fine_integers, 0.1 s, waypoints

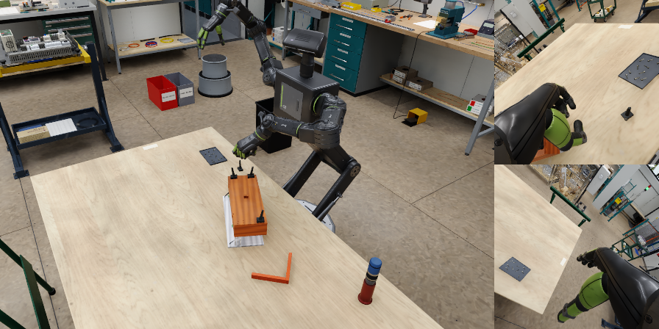R 308 -383 521, 0 0 -100, 100 0 0, 96, tips 15 -12 123, 21 106 124, 4 106 125, -13 107 122, -28 104 102. L 397 64 144, -6 -17 -98, -94 33 1, 12, tips 17 -28 105, 18 -67 106, 7 -43 70, -10 -40 62, -20 -40 56. Base. Camera 1195 1302 1103, -45 -69 -56, -84 54 2
30811,-38291,52142,-22213,-22195,-3,9600,1497,-1196,12309,2111,10564,12424,396,10618,12530,-1254,10668,12163,-2814,10436,10223,39667,6377,14352,17287,-24390,1481,1190,1700,-2808,10505,1752,-6666,10596,659,-4331,6966,-959,-4026,6150,-2044,-4006,5555,0,0,0

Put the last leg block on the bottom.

30809,-38295,52124,-22211,-22191,-17,9600,1493,-1193,12310,2112,10562,12425,393,10616,12531,-1256,10666,12164,-2816,10434,10224,36605,-2247,8597,18375,-23545,1575,1825,1624,-2354,10636,1661,-7057,10802,657,-4347,7419,-965,-3950,6512,-2056,-3965,5975,3,-41,0
